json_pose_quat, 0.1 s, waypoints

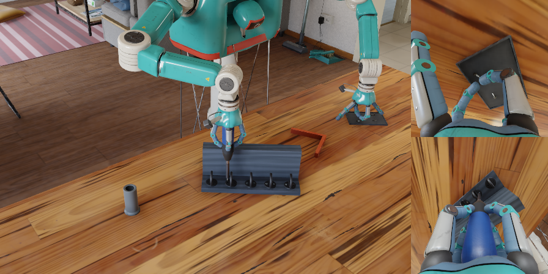R 433 -423 931, 0 1 -100, -75 66 0, 28, tips 0 -20 123, 20 0 122, 0 21 123, -22 0 122. L 499 252 778, 0 0 -100, -88 48 0, 4, tips 0 9 111, 96 0 109, 0 -9 111, -94 0 110. Base. Camera 1240 -1269 1702, -62 57 -54, 68 73 0
{"right": {"position": [0.433, -0.423, 0.931], "rotation": [0.003, -0.409, 0.912, 0.003], "gripper": 0.028, "thumb": [0.000, -0.020, 0.123], "index": [0.020, 0.000, 0.122], "middle": [0.000, 0.021, 0.123], "ring": [-0.022, 0.000, 0.122]}, "left": {"position": [0.499, 0.252, 0.778], "rotation": [0.000, 0.510, -0.860, -0.002], "gripper": 0.004, "thumb": [0.000, 0.009, 0.111], "index": [0.096, 0.000, 0.109], "middle": [0.000, -0.009, 0.111], "ring": [-0.094, 0.000, 0.110]}, "base": [0.000, 0.000, 0.000]}

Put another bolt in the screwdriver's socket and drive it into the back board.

{"right": {"position": [0.433, -0.424, 0.930], "rotation": [0.003, -0.413, 0.911, 0.002], "gripper": 0.013, "thumb": [0.000, 0.012, 0.101], "index": [-0.021, 0.002, 0.087], "middle": [0.002, -0.022, 0.085], "ring": [0.018, 0.003, 0.089]}, "left": {"position": [0.499, 0.251, 0.779], "index": [0.096, 0.000, 0.108], "ring": [-0.097, 0.000, 0.109]}}
